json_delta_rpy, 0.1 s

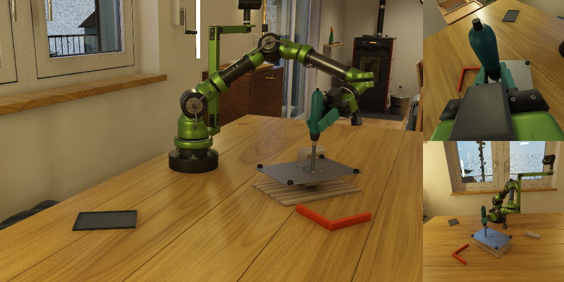R 429 -74 967, -41 -77 -49, -88 47 0, 30. Camera 716 -1305 1244, -43 87 -26, 90 45 1

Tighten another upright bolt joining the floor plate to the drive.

{"arm": {"position": {"x": 0.6, "y": 0.8, "z": 0.3}, "grip": 0.00}}
